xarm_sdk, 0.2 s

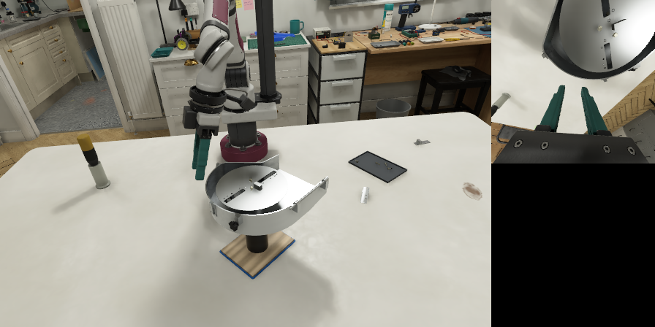R 436 -80 236, 8 -27 -96, 96 28 0, 32. Camera 993 50 613, -83 -4 -56, 1 100 -9
arm.set_servo_cartesian([435.6, -79.8, 235.8, -179.9, 16.4, 106.3])
arm.set_gripper_position(343)

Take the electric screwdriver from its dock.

arm.set_servo_cartesian([429.5, -133.3, 236.4, -180.1, 16.5, 92.0])
arm.set_gripper_position(380)
